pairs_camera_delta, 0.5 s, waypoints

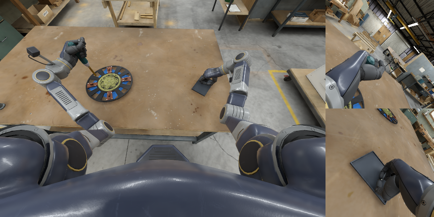R 290 -163 740, 0 44 90, -96 -25 12, 0, tips 18 35 107, 19 58 108, 6 43 74, -10 40 66, -21 39 60. L -350 -306 518, 86 -44 27, 50 82 -27, 0, tips 35 -65 102, 21 -41 65, 5 -40 66, -9 -34 61, -22 -33 58. Base. Head 0 64. Camera 1350, 0 -44 -90

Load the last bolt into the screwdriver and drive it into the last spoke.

R: position x=+0 y=-2 z=+1 rotation rx=+0.1 ry=+0.1 rz=+0.0 grip=+1 thumb thumb_x=+1 thumb_y=+4 thumb_z=-3 index index_x=+1 index_y=-5 index_z=-2 middle middle_x=+0 middle_y=+0 middle_z=-3 ring ring_x=+0 ring_y=+0 ring_z=-3 little little_x=+1 little_y=+0 little_z=-3 | L: position x=+0 y=+0 z=+0 rotation rx=-0.2 ry=-0.3 rz=+0.1 thumb thumb_x=+0 thumb_y=-2 thumb_z=-1 index index_x=+1 index_y=-5 index_z=-10 middle middle_x=+0 middle_y=-6 middle_z=-10 ring ring_x=-1 ring_y=-11 ring_z=-7 little little_x=+1 little_y=-8 little_z=-8 | base forward=+0 left=+0 turn_left=+0.0 | head pan=-0.1 tilt=-0.1
